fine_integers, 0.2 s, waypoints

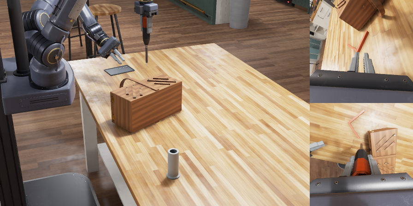R 516 -57 1117, 0 0 -100, 33 -94 0, 32. L 448 151 906, 42 -73 -54, -69 13 -71, 11. Base. Camera -83 -1859 1673, 30 85 -44, 94 -34 -1
51611,-5733,111675,30947,5294,32,3159,44835,15122,90602,14094,-23444,14990,1121,0,0,0

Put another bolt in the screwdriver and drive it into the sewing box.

54139,-10289,111453,31282,2906,77,67,45501,17649,89437,11211,-27241,13831,1121,0,-14,-1
